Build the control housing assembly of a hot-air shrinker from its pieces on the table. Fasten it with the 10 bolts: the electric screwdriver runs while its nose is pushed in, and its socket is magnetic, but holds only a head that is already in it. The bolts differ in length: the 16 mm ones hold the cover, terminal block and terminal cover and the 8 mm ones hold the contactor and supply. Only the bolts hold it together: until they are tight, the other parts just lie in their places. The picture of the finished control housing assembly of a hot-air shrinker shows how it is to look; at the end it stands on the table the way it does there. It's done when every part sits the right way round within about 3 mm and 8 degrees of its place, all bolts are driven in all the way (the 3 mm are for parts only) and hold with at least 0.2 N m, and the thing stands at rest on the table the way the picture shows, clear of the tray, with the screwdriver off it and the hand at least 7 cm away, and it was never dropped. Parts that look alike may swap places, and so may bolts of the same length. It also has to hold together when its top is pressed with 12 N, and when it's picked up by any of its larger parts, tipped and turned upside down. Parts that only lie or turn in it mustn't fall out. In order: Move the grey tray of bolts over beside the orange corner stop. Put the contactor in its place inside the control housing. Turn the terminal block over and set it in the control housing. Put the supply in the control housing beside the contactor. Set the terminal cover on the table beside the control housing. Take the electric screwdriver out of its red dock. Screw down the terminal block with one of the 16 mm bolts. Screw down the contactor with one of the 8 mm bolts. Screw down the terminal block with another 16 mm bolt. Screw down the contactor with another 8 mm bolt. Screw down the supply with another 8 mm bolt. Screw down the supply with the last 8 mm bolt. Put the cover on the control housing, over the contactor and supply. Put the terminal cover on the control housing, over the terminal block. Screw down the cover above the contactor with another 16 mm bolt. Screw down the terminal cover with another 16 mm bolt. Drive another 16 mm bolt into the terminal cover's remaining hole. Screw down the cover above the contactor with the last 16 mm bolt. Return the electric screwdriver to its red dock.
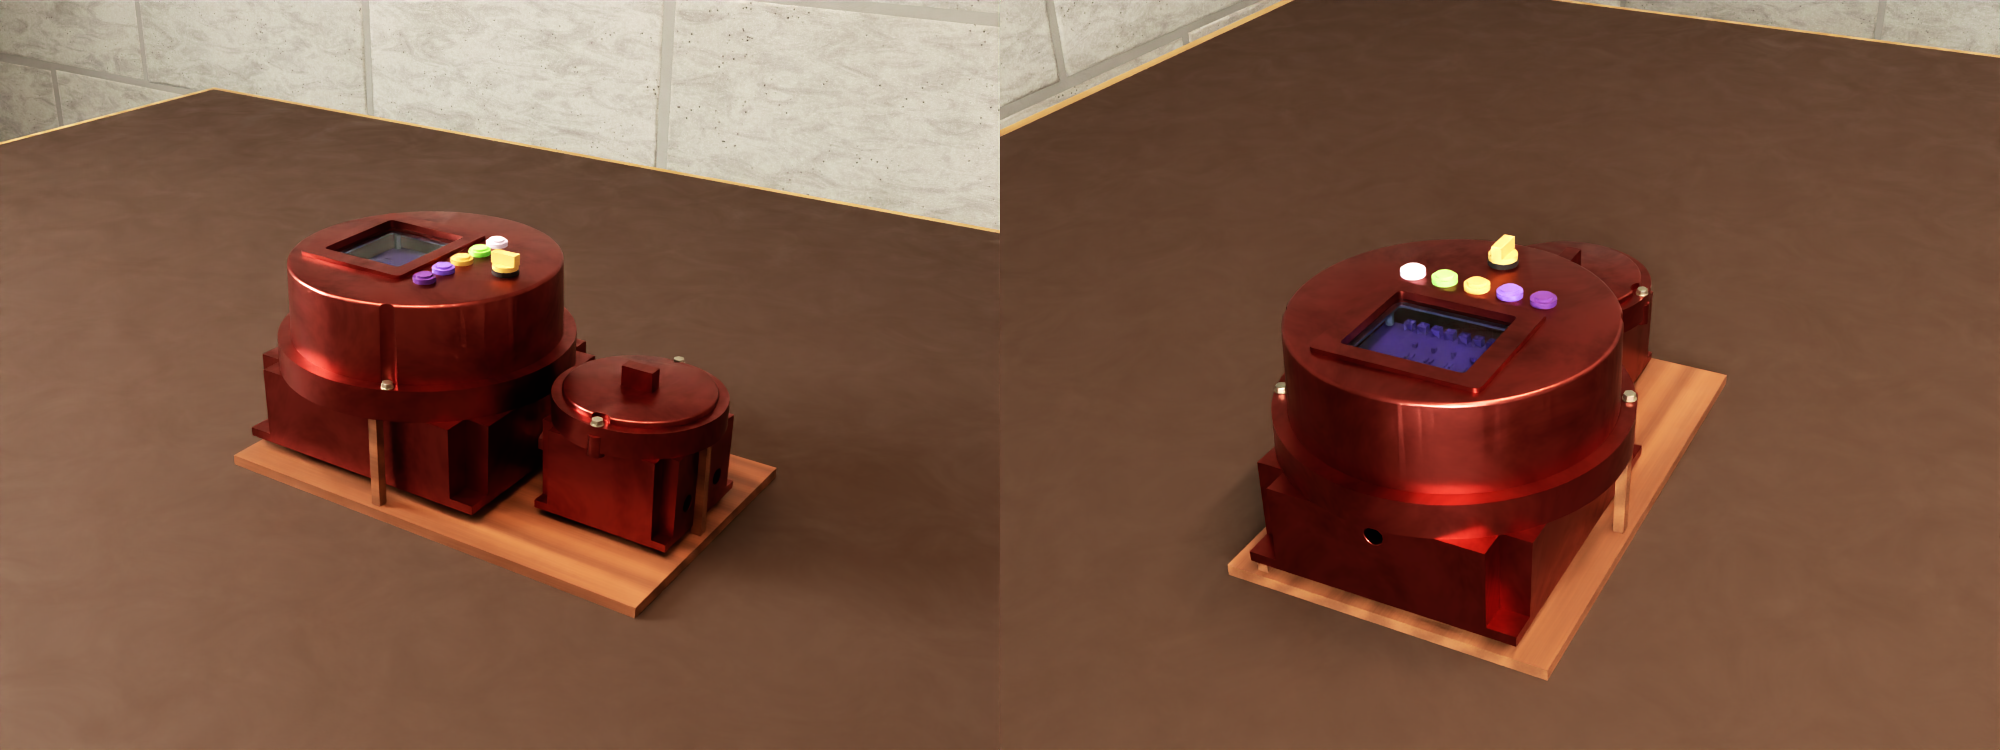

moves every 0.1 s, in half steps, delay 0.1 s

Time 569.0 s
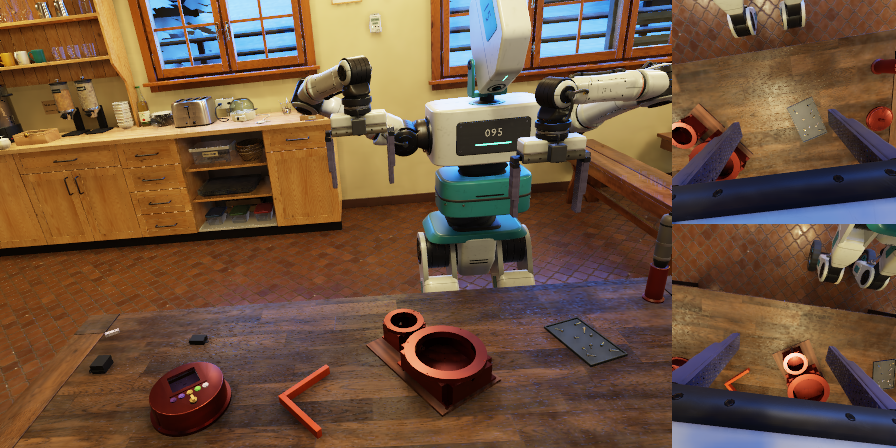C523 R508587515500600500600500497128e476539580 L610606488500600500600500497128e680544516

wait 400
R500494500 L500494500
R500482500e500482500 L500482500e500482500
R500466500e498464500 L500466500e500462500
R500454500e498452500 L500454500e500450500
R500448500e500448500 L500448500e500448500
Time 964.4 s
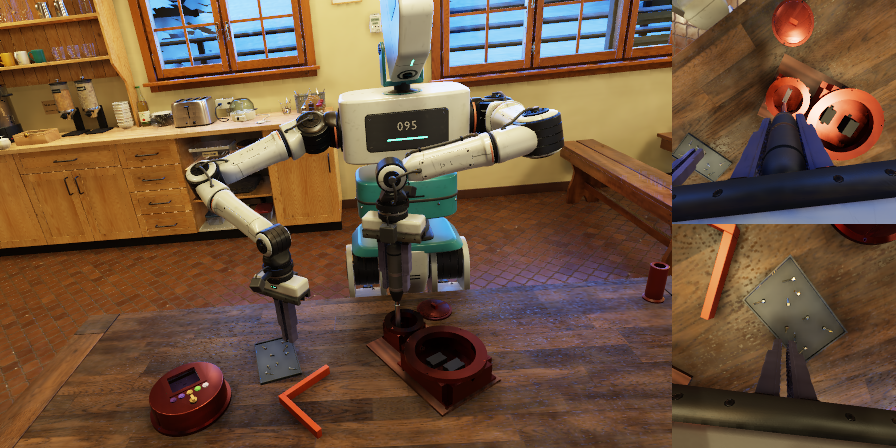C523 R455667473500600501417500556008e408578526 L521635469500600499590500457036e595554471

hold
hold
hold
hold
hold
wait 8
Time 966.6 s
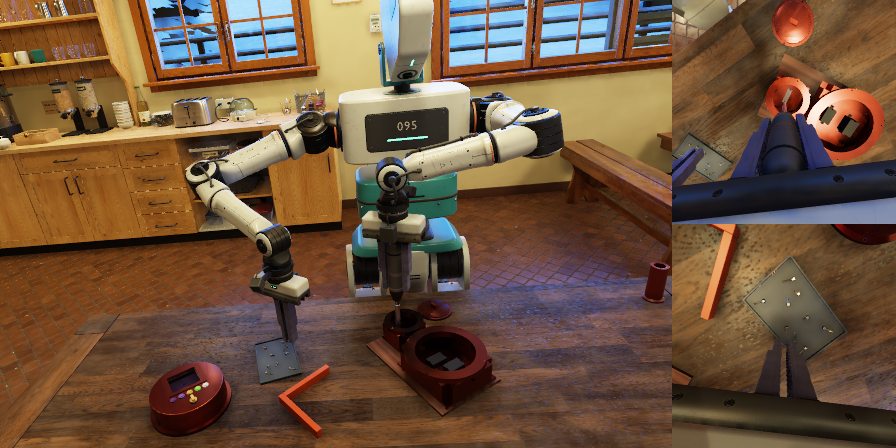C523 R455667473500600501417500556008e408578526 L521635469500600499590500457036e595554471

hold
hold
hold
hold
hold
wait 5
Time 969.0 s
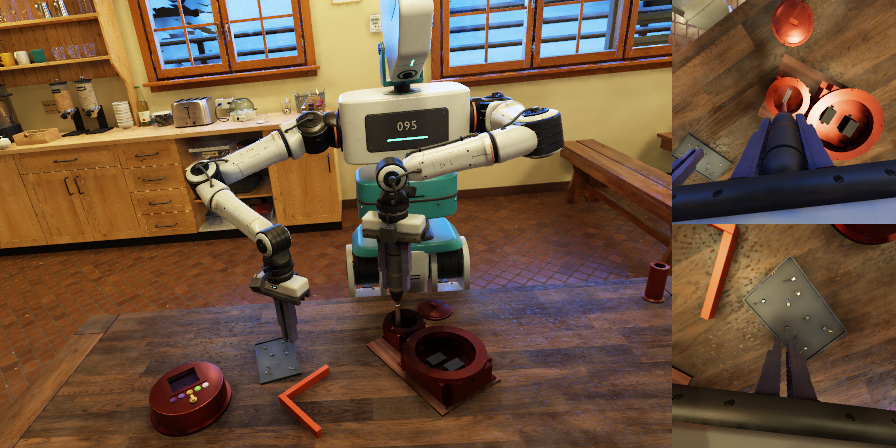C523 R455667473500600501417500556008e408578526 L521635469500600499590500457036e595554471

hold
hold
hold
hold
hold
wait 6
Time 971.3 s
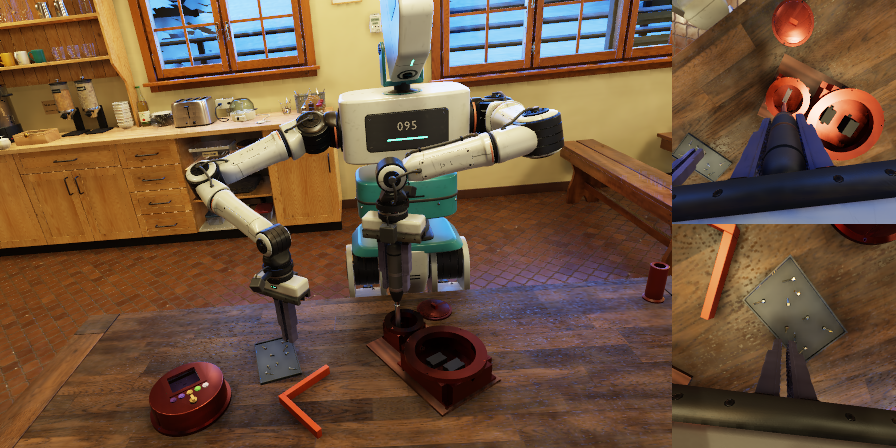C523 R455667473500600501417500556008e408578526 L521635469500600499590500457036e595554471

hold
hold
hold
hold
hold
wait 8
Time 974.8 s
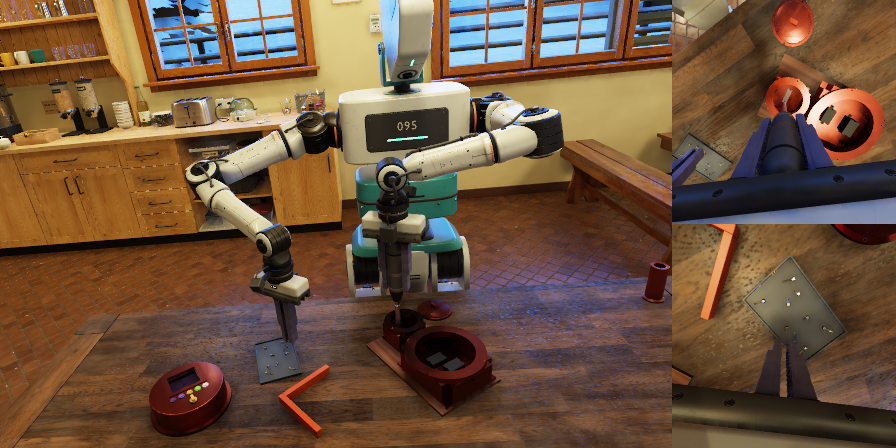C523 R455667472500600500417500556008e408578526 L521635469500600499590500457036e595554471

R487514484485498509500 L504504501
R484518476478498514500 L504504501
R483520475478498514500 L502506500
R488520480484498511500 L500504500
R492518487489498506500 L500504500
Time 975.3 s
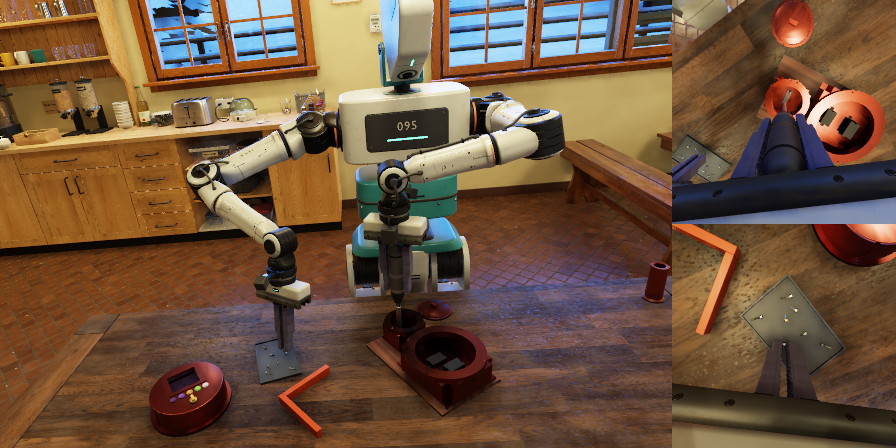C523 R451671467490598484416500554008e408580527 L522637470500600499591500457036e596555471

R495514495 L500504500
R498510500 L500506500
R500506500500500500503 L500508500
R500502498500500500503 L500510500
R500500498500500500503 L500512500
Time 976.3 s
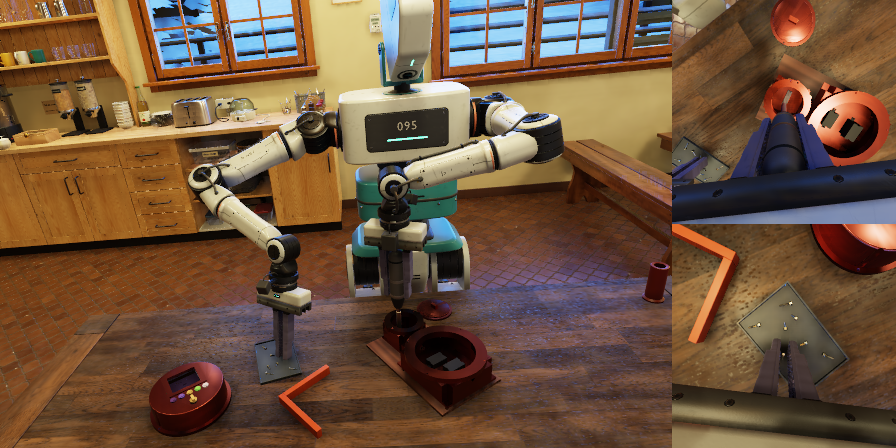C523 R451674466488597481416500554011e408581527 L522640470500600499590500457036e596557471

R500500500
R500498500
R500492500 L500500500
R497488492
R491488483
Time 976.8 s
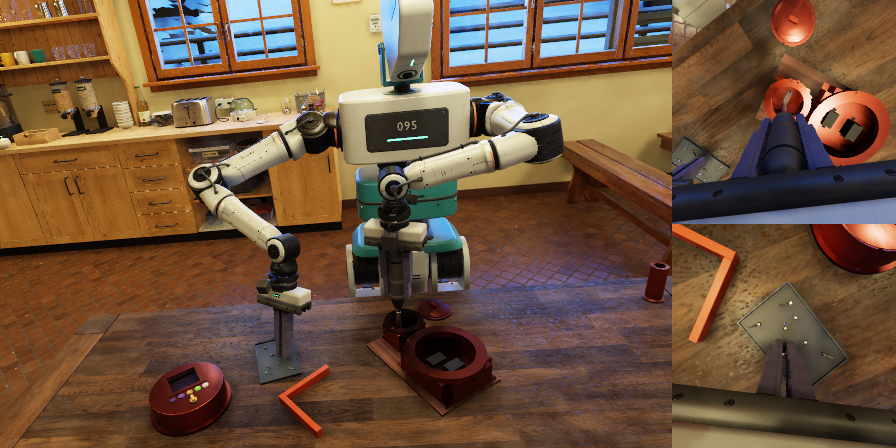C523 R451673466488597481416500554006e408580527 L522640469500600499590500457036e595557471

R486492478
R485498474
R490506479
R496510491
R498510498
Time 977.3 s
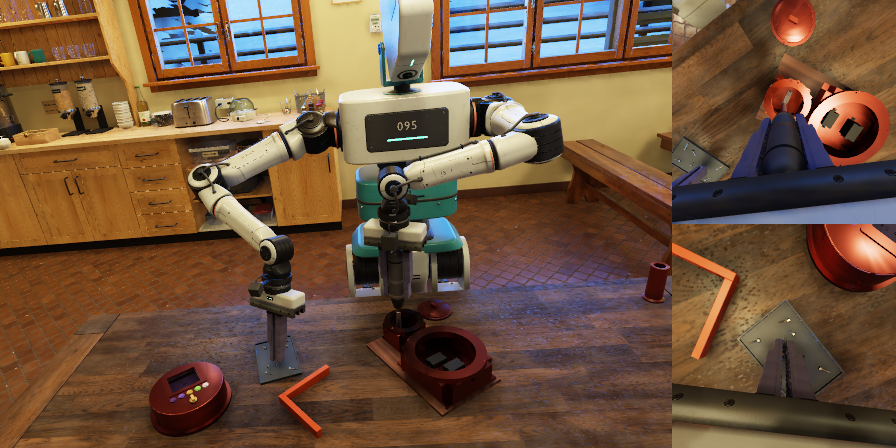C523 R448673460488597481416500554006e409581526 L522640469500600499590500457036e595557471

R500508500500500500503
R500506500
hold
hold
hold
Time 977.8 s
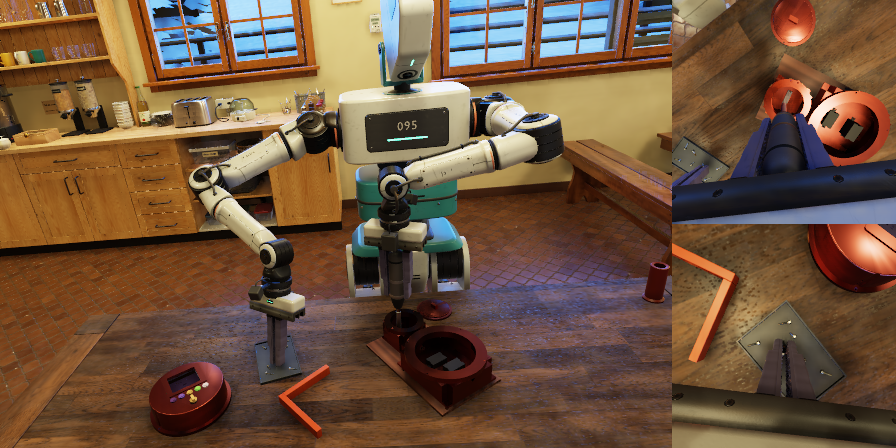C523 R448674460488597481416500554009e409581525 L522640470500600499590500457036e595557471

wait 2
R500498500
R500494500
R503486506504500497500
R506480511509500494500
R513476518517500491500
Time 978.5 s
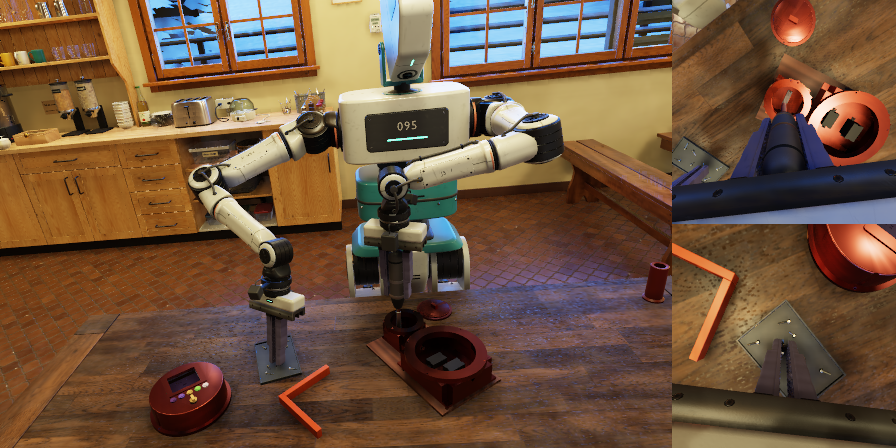C523 R448672461489598483416500554009e409580526 L522640469500600499590500457036e595557471

R519478527522500486500
R519482525520500486500
R511486518516500489500
R506492509
hold
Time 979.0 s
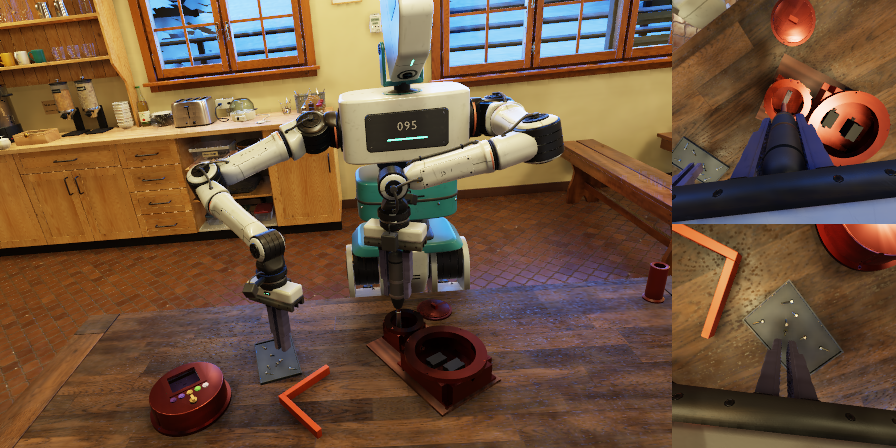C523 R452667467500600499416500554009e408578525 L522640469500600499590500457036e595557471

hold
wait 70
R500504500 L500502500
R500508498 L500506500
R499516496502500500500 L500510500
R497522492502502500500 L500512500
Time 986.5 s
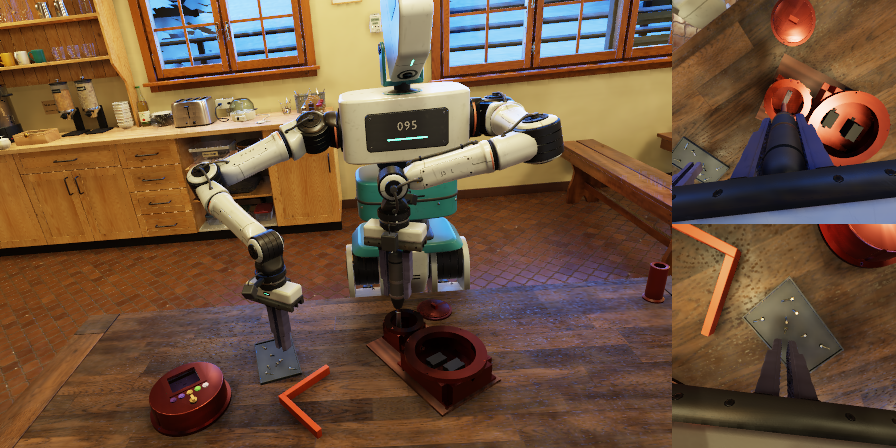C523 R452669466500600500416500554009e409579524 L522640470500600499591500457036e595557471

R495524493 L500512500
R495522495
R499518496
R502512498
R500508500
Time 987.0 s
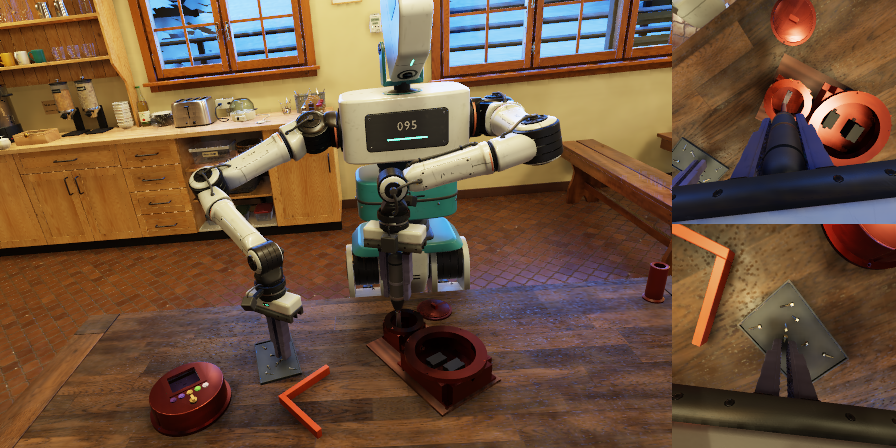C523 R451674465500600500416500554009e410582523 L522641469500600499591500458036e595557471

R500506500
R500504500
hold
R500502500500500500491
L502508500
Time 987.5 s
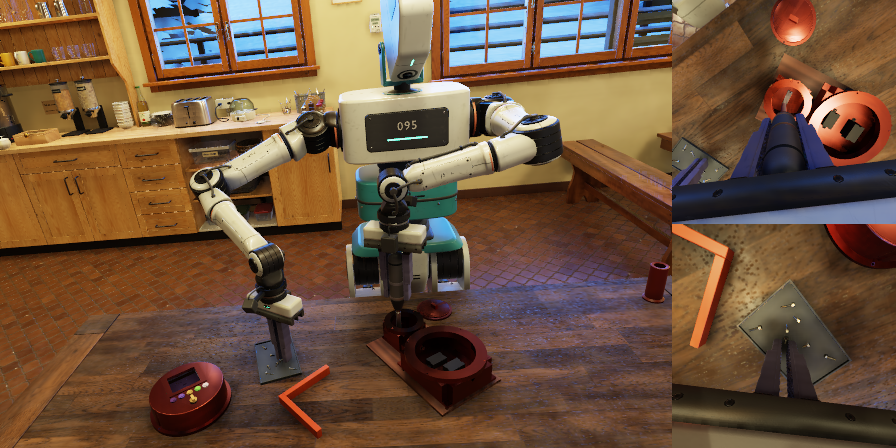C523 R451675465500600500416500555009e410582523 L522641469500600499591500458036e595557471

hold
hold
L500508500
hold
hold
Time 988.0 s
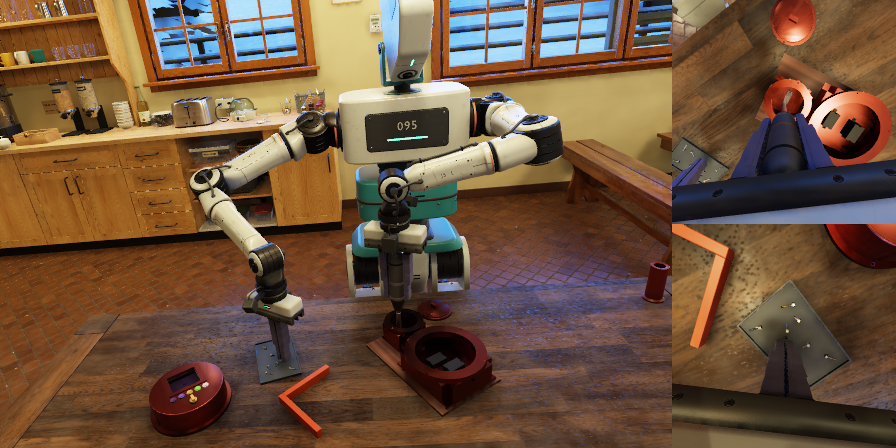C523 R451675465500600500416500555002e410582523 L522641469500600499591500458036e595557471

hold
hold
L500508500
hold
hold
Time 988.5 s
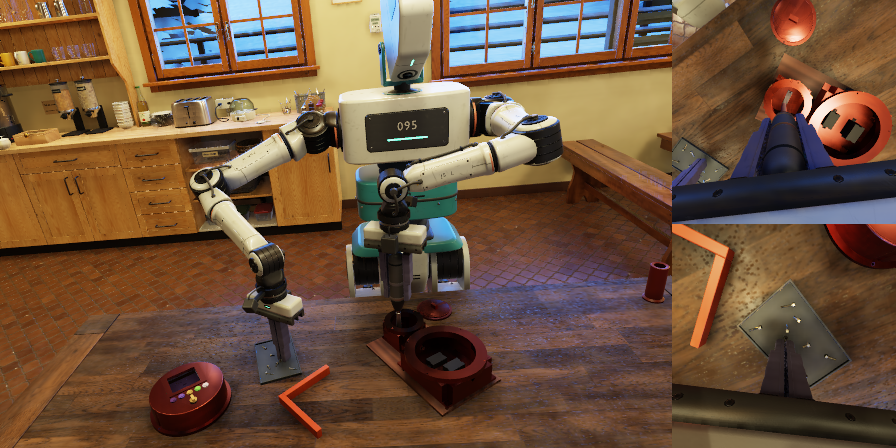C523 R451675465500600500416500555002e410582523 L522641469500600499591500458036e595558471

hold
hold
hold
hold
hold
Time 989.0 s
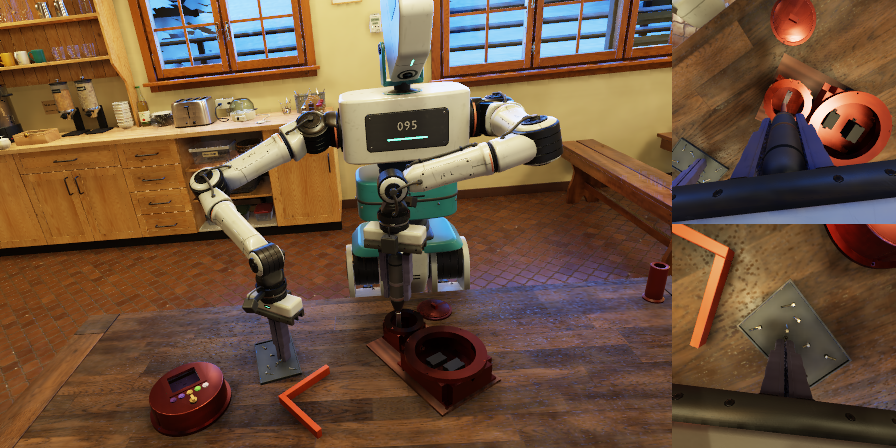C523 R451675465500600500416500554002e410582523 L522641469500600499591500458036e595558471

L500508500
hold
hold
L502508500
hold
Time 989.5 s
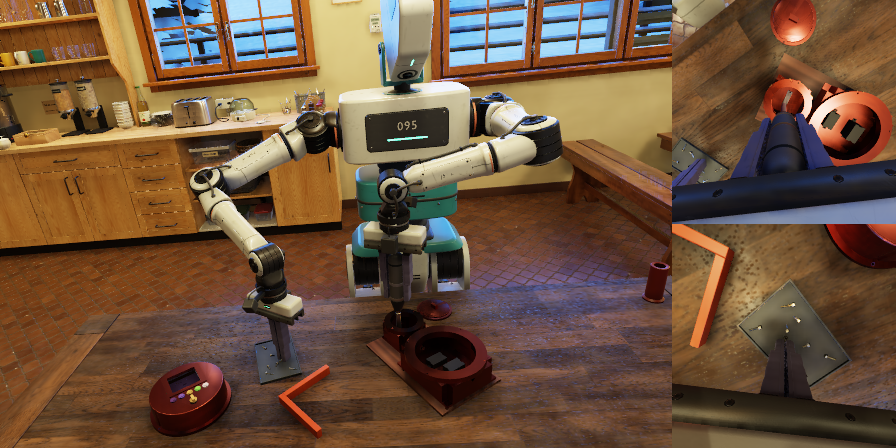C523 R451675465500600500416500555002e410582523 L522641469500600499591500458036e595558471

L500508500
hold
hold
hold
hold
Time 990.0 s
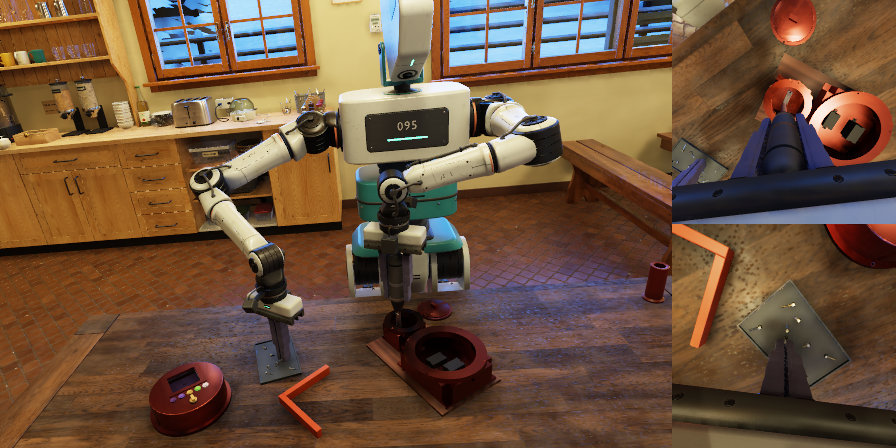C523 R451675465500600500416500555002e410582523 L522642469500600499591500458036e595558471

L500508500
hold
hold
hold
hold
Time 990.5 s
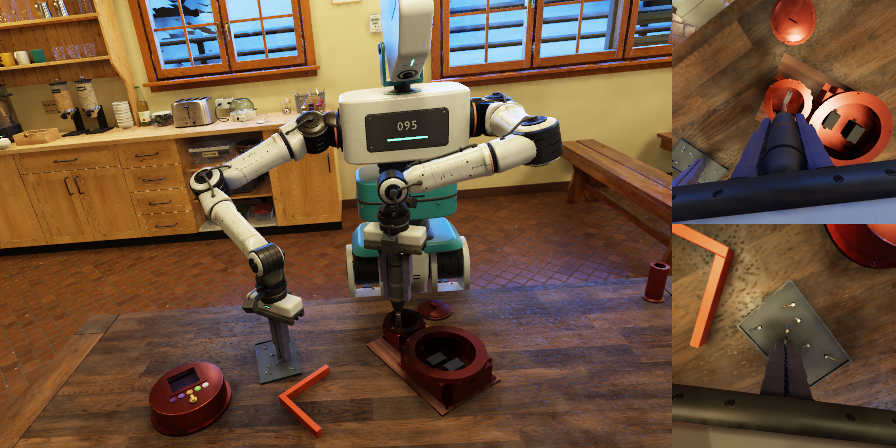C523 R451675465500600500416500555002e410582523 L521642469500600499591500458036e595558471

L500508500
hold
hold
hold
hold
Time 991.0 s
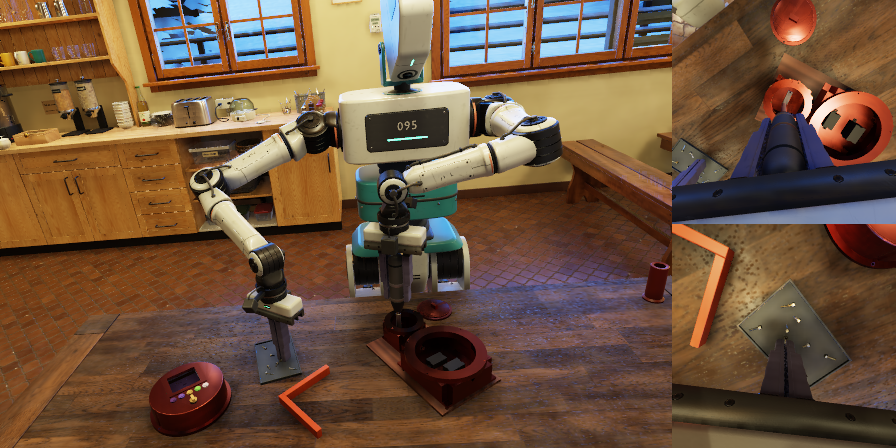C523 R451675465500600500416500555002e410582523 L521642469500600499591500458036e595558471

hold
hold
hold
L502508500
hold
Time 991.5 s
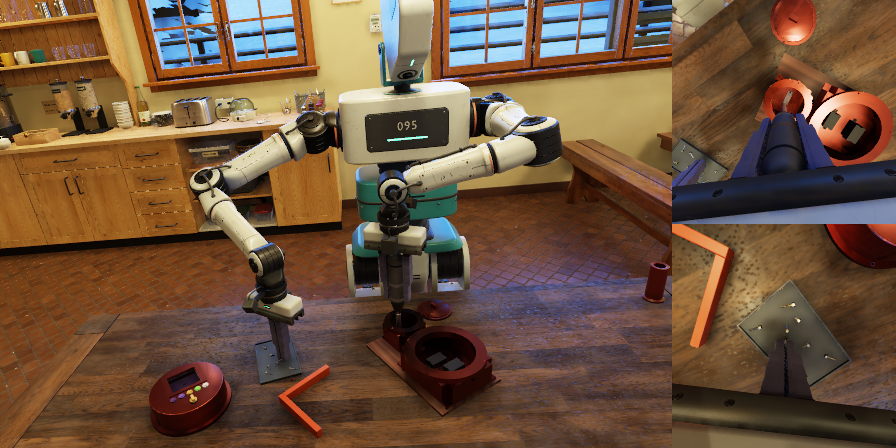C523 R451675465500600500416500555002e410582523 L521642469500600499591500458036e595558471

L500508500
hold
hold
hold
hold
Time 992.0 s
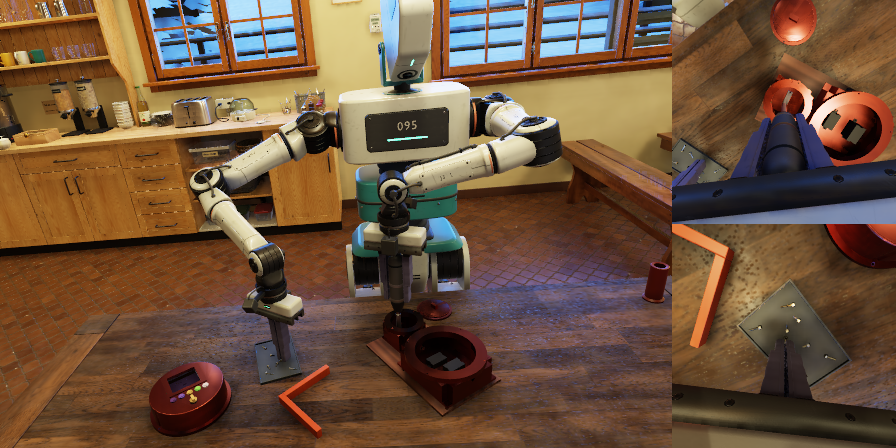C523 R451675465500600500416500555002e410582523 L521642469500600499591500458036e595558471

hold
L502508500
hold
hold
hold
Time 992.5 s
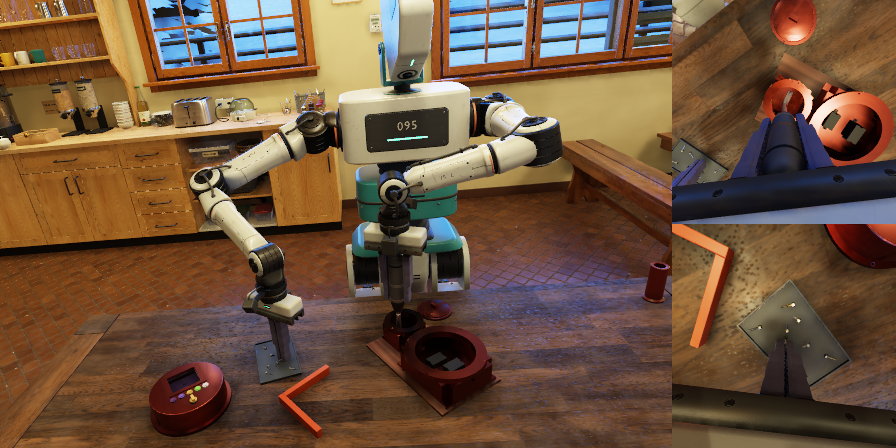C523 R451675465500600500416500555002e410582523 L522642469500600499591500458036e595558471

hold
hold
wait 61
R500498500 L500504500
R500492500 L500500500
R500476500 L500494502
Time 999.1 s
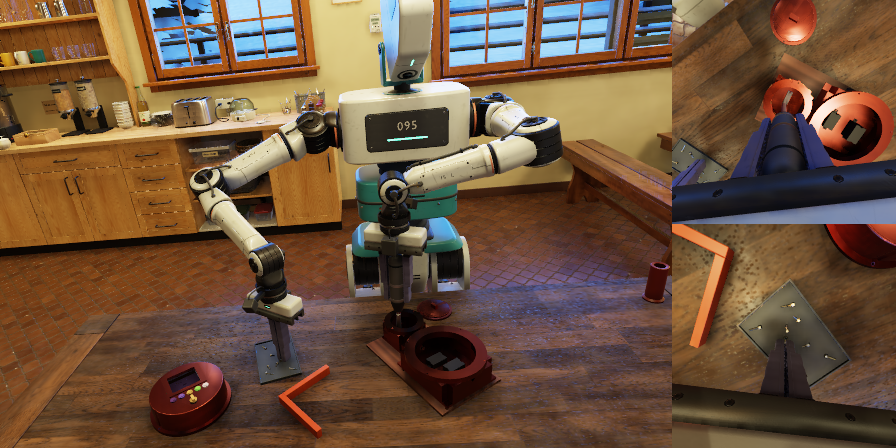C523 R451675465500600500416500555002e410582523 L522642469500600499591500457036e595558471

R508464501500496498500 L502486502
R524456500499486492500 L502470502
R543452504498476486500e492478503 L500448500
R567454509496466478500 L500438498
R585458509493458473500 L503436493
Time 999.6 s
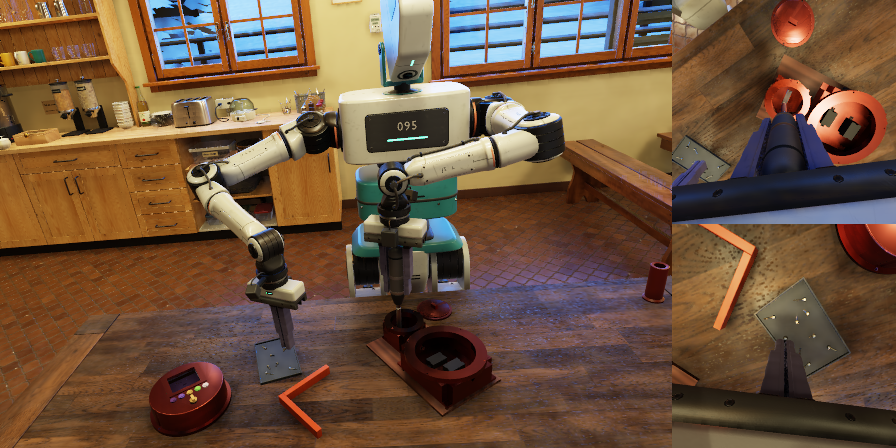C523 R458664466508600499410507543002e408577524 L522634470500600499590500457036e596553471

R593460510491452471500 L511440482e513464504
R597462511489452470500 L520446466
R599464511486452468500 L536454449
R602468512482452469500 L548458439
R602470512478452469500 L557460443
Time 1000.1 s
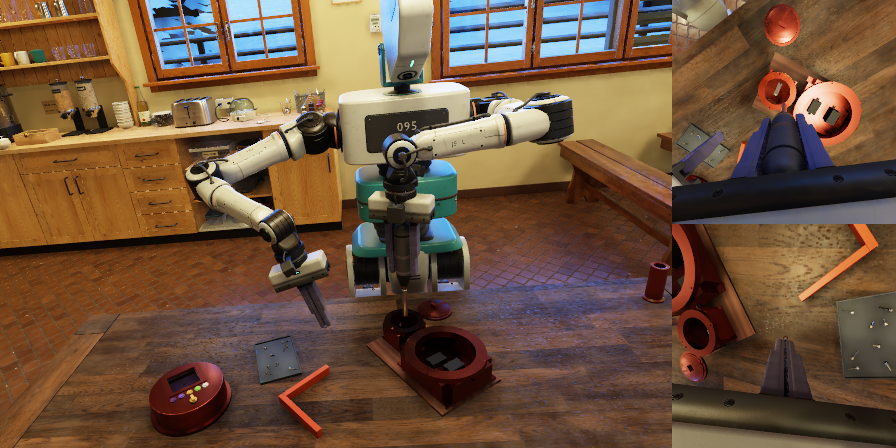C523 R484653469536593498407536497002e409578523 L528620461500600500590500457036e604547472

R600470513476454468500 L564458458500500498500
R597472511474456468500e508512490 L569454478e559476512
R598474513470458469500 L573454497
R600476513466460469500 L573456522
R602478512464460468500 L568458541
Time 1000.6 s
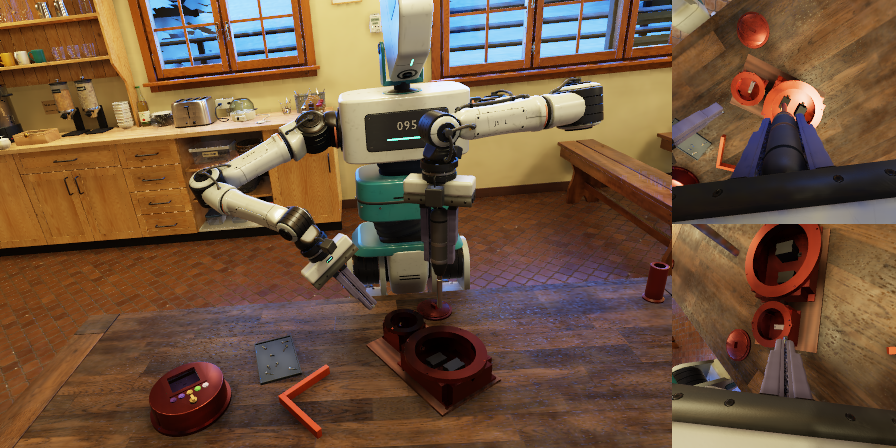C523 R512645473562578497431552450002e412584520 L546608454500600499590499457036e621542476

R602482512462462468500 L558462555e564478529
R602484512458464469500 L552466564
R602486512456466467500 L547472571
R600488513454470468500 L541480570
R598492513454474470500 L532494555
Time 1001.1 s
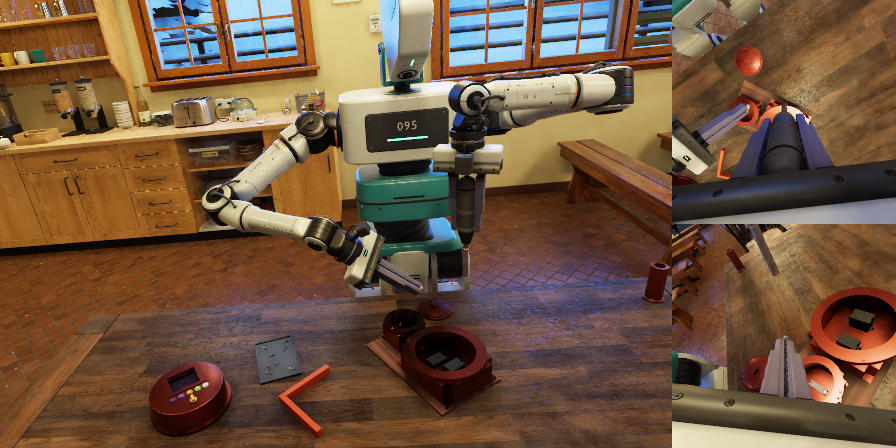C523 R540641476584555497471539413002e421597516 L562599470500600499590499457036e637538484

R594494512454478470500 L521504539
R588496513454480472500 L510514521
R575498511459484477500 L503516508
R552500507471490483500 L500510502
R529500505484494489500 L500504500
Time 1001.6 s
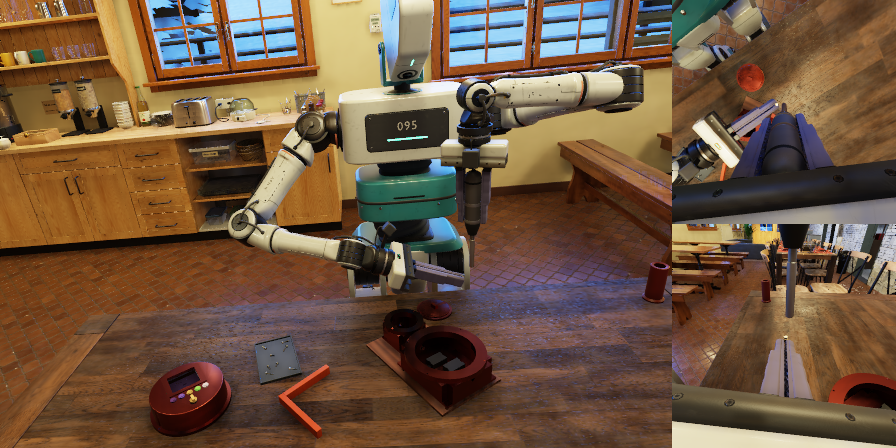C523 R564640479595530497495505400002e435613518 L566602477501600499590499457036e640539486

R513500502493496495500
hold
hold
hold
hold
hold
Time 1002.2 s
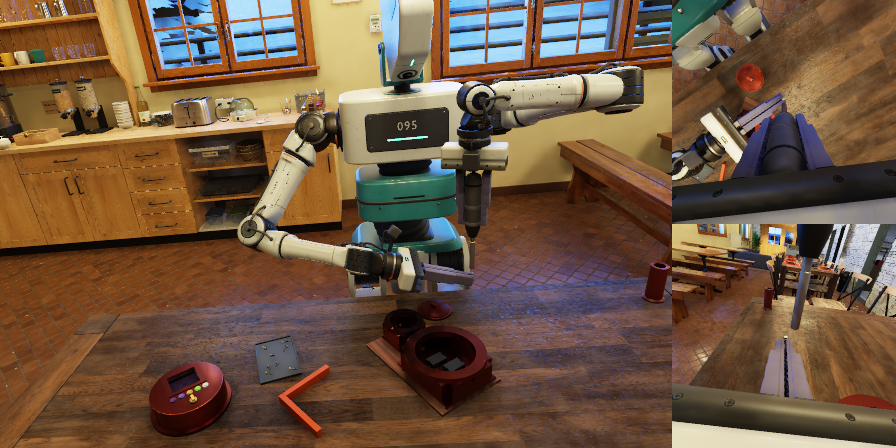C523 R567640479596527497497500400002e436615518 L566602477501600499590499457036e640539486

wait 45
L500498502500502500500
L503502506500510500500e505498503
L503508508500518500500
L504510509500522500500
L503510508500524500500
L503508506500522500500
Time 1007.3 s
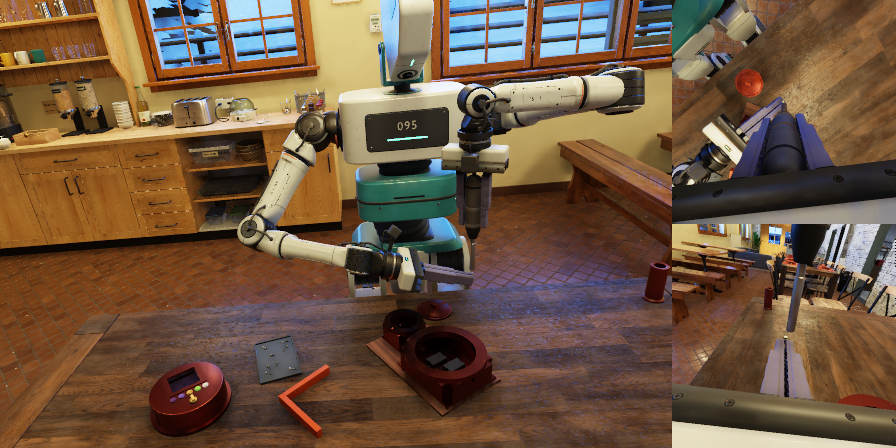C523 R567640479596527497497500400002e436615518 L567604479501600499584499445036e641541486

R500498500 L503508504500524500500
L502506502500532500500
L500504502500538500500
L500502500500526500500
L500502500500506500500
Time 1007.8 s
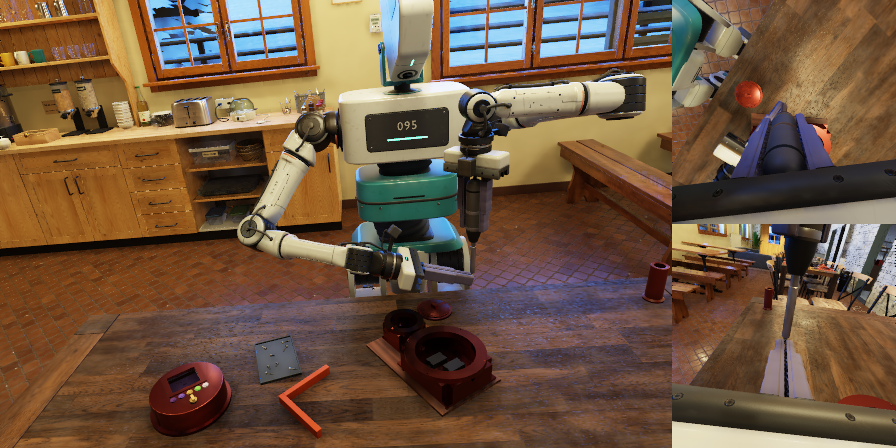C523 R567640479596527497497500400002e436614518 L567607479500600499565499424036e642543486

L500502500500484500500
L500500502500468500500e500490502
L500500502500462500500
L498500500500462500500
L500500500500462500500
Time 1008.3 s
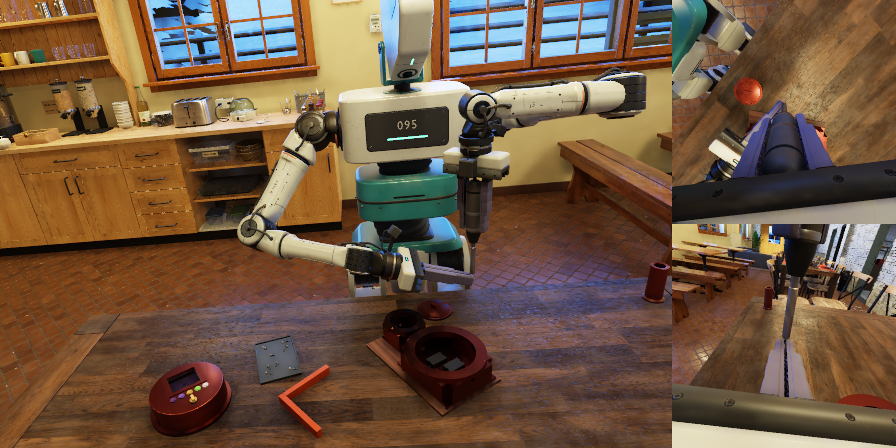C523 R566640479596528497497500400002e436614518 L567607479500600499580499440036e642542486

L500500500500462500500
L500502500500462500500
L498500500500462500500
L498500500500464500500e498490502
R500498502500500498500 L500500500500464500500
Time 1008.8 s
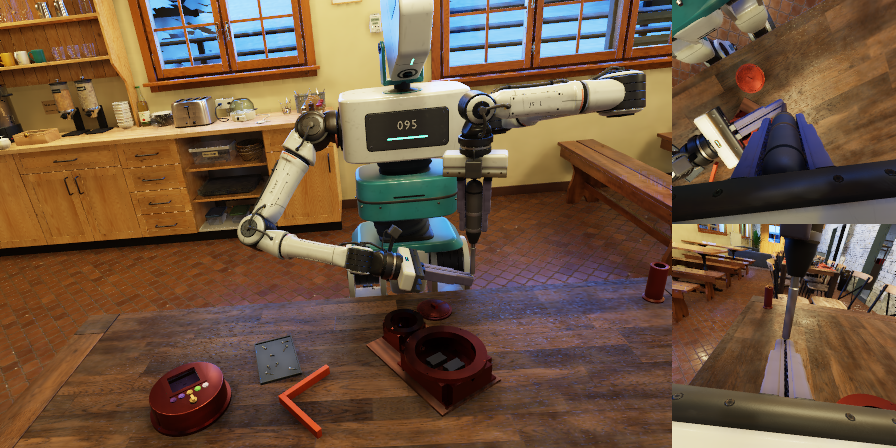C523 R567640479596528497497500400002e436614518 L567607479501600499596499472036e641540486

L500500500500462500500
R500498500 L500500500500462500500
L500500500500464500500
L500498500500464500500
L500498500500462500500
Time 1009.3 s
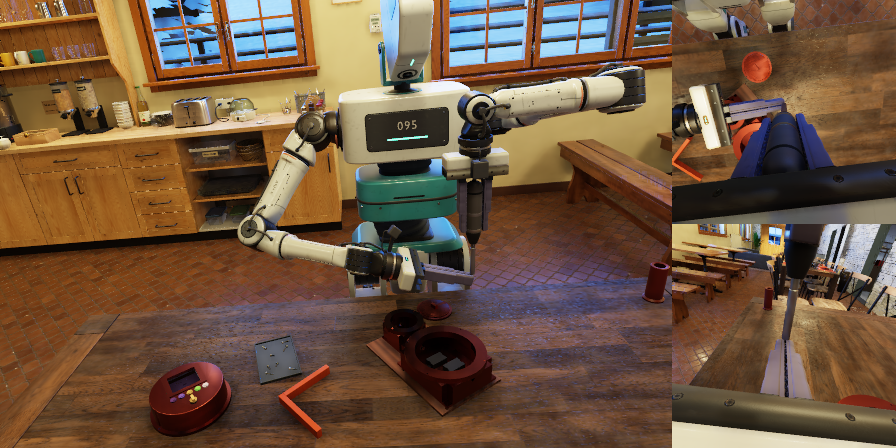C523 R567640479596527497497500400001e436615518 L567607479500600500599500511036e641539487

L500498500500462500500
L498498498500462500500e498488502
L498500500500468500500
L500500500500496500500
L500498500498524500500
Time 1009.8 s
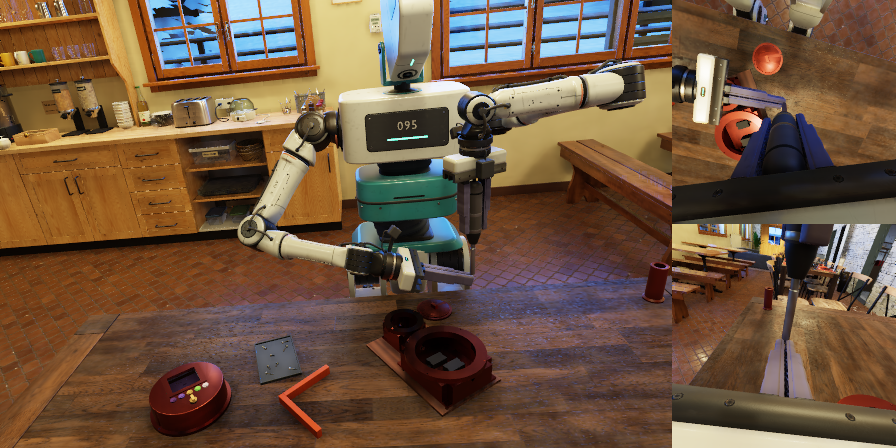C523 R566640479596527497497500400001e436615518 L567608479500600500592500538036e641538487

L500498500500536500500
L500500500500538500500
L500500500500538500500
L500500502500536500500
L500498502500522500500
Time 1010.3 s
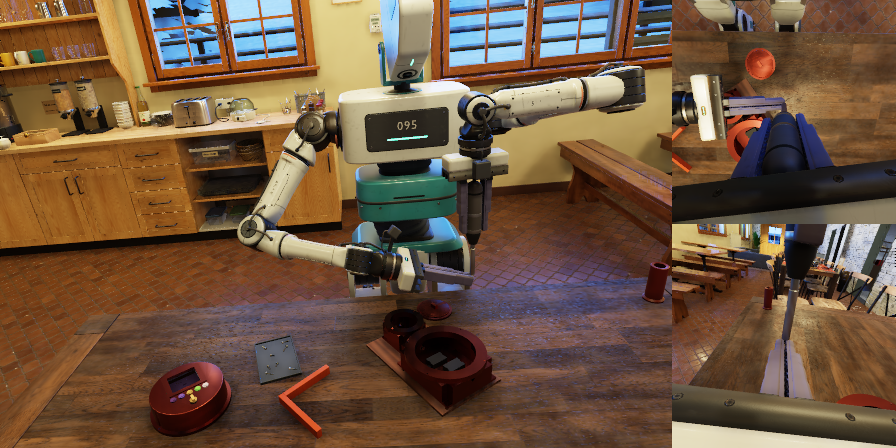C523 R566640479596527497497500400001e436614518 L567608479500600500600500506036e641540486

hold
hold
hold
L500500500500500500500
hold
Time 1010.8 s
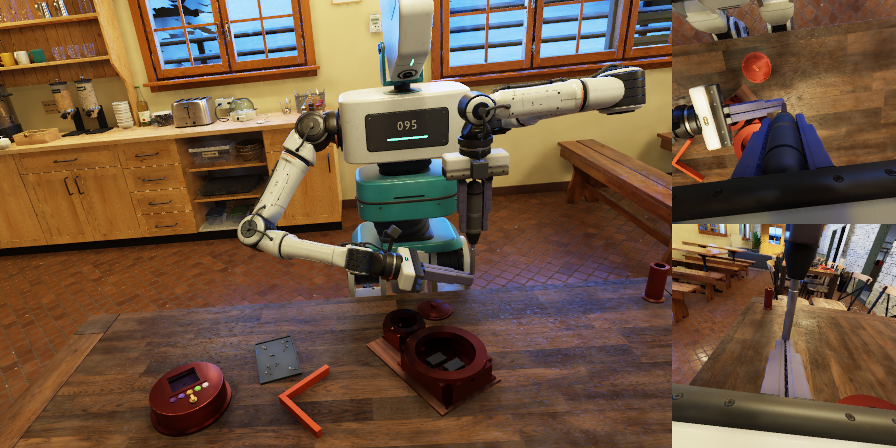C523 R567640479596527497497500400001e436615518 L567608479500600500600500499036e641540486

hold
L500498500
hold
hold
hold
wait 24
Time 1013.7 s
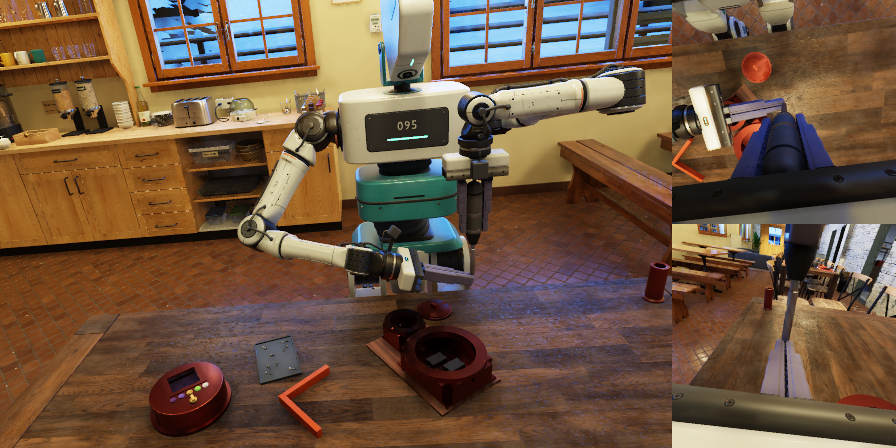C523 R567640479596527497497500400001e436615518 L567608479500600500600500499036e641540486

hold
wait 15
R500500500500500500515
R500500500500500500508
hold
hold
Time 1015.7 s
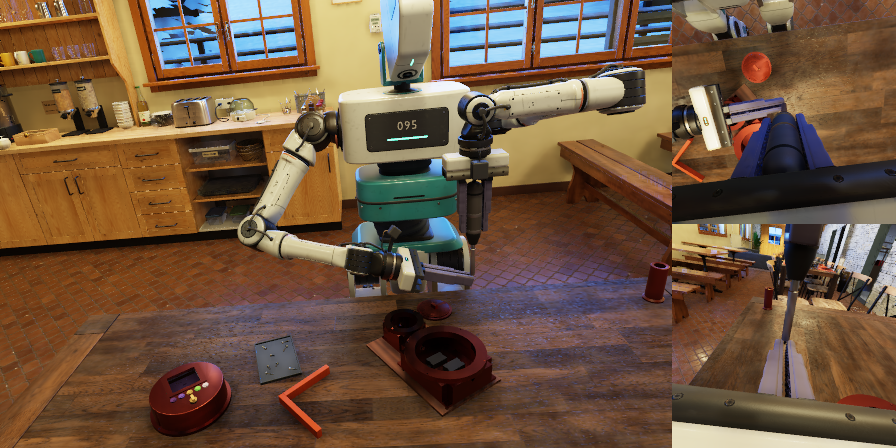C523 R567640479596527497497500400016e436615518 L567608479500600500600500499036e641540486

hold
hold
hold
R494500501
R488500502
R482500501
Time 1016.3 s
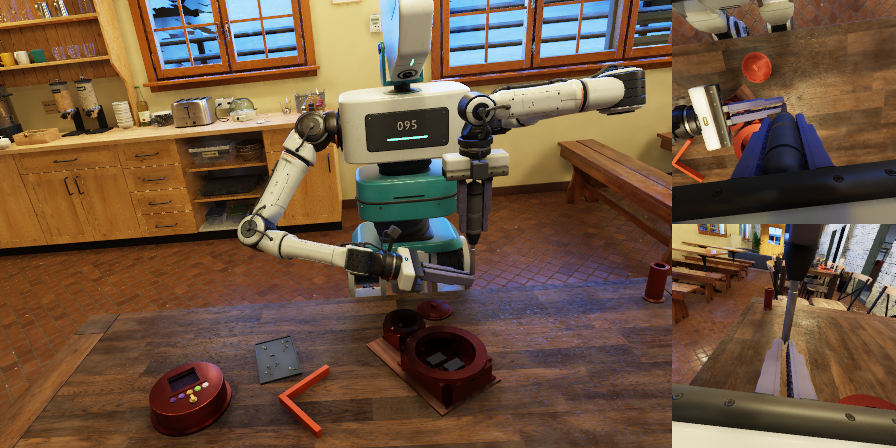C523 R566640479596527497497500400008e436614519 L567608479500600500600500499036e641540486

R478498502
R480500500
R486500500
hold
hold
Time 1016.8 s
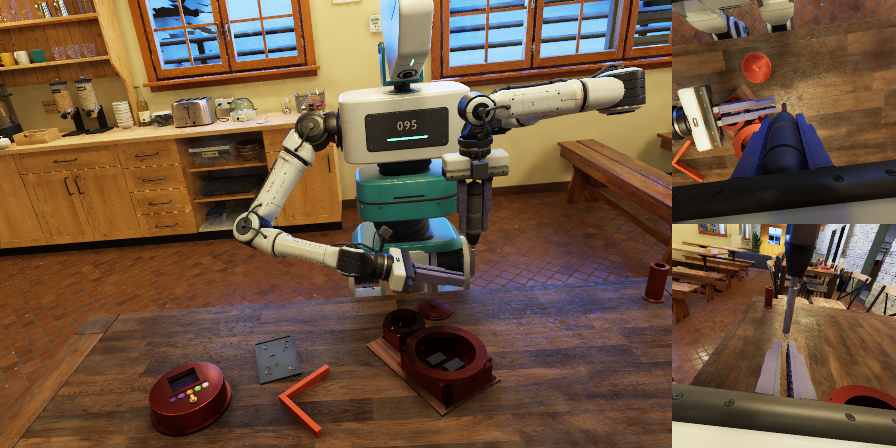C523 R561640480596527497497500400008e433613521 L567608479500600500600500499036e641540486

hold
hold
hold
hold
hold
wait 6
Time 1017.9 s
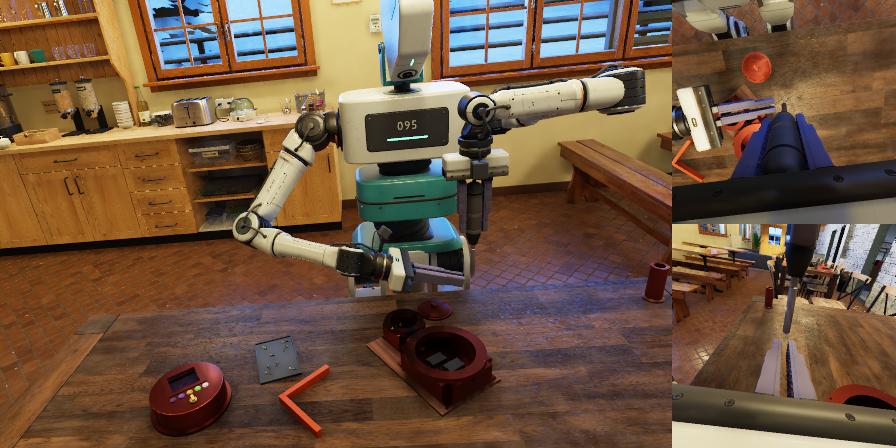C523 R561640480596527497497500400008e433613521 L567608479500600500600500499036e641540486

hold
hold
hold
hold
hold
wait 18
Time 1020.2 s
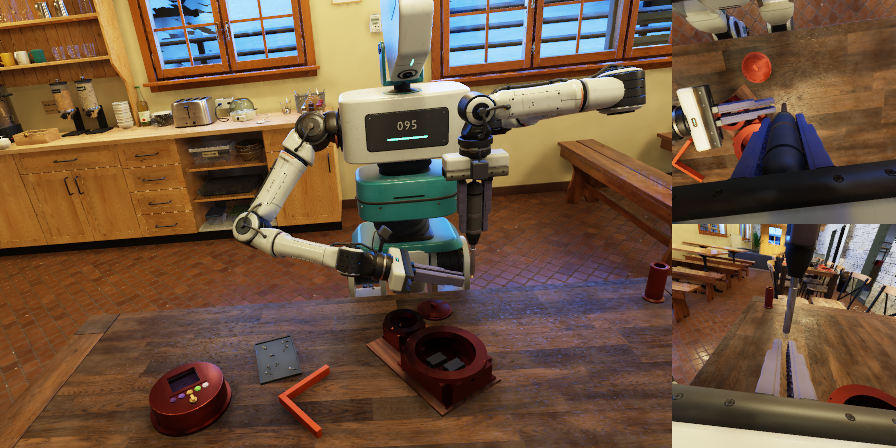C523 R561640480596527497497500400008e433613521 L567608479500600500600500499036e641540486

hold
hold
hold
hold
hold
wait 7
